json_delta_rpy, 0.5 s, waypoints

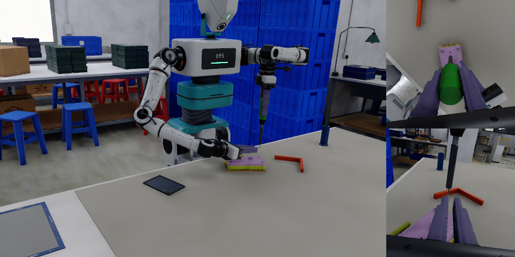R 425 -1 864, 5 98 -18, 100 -5 -1, 10. L 420 44 1029, 0 -1 -100, 87 -50 0, 32. Base. Camera 1428 -1003 1401, -79 53 -31, 55 83 3

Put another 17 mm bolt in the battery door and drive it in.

{"right": {"position": {"x": 30.8, "y": -74.0, "z": -16.5}, "rotation": {"roll": -25.2, "pitch": 1.2, "yaw": -17.6}}, "left": {"position": {"x": -1.3, "y": 1.9, "z": -44.0}, "rotation": {"roll": 0.1, "pitch": 0.0, "yaw": 0.0}, "grip": 0.00}, "base": {"forward": 0.1, "left": 0.0, "turn_left": 0.0}}
